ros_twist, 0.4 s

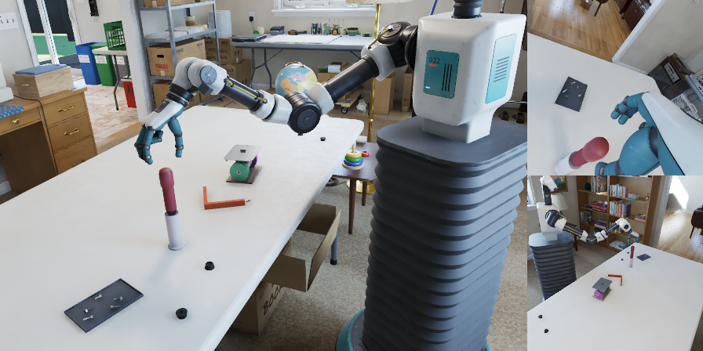R 675 -363 275, 7 5 -100, 100 0 7, 64, tips 15 7 125, 23 87 125, 6 86 125, -10 40 66, -22 40 59. Base. Camera 1040 605 682, -51 -74 -43, -81 58 -4

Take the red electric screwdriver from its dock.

twist: {linear: {x: -0.002, y: -0.001, z: -0.135}, angular: {x: 0.00, y: 0.00, z: 0.00}}
gripper: {position: 0.065}
thumb: {thumb_x: 0.000, thumb_y: 0.000, thumb_z: 0.000}
index: {index_x: 0.000, index_y: 0.000, index_z: 0.000}
middle: {middle_x: 0.000, middle_y: 0.000, middle_z: 0.000}
ring: {ring_x: 0.000, ring_y: 0.000, ring_z: 0.000}
little: {little_x: 0.000, little_y: 0.000, little_z: 0.000}
cmd_vel: {linear: {x: 0.000, y: 0.000}, angular: {z: 0.000}}
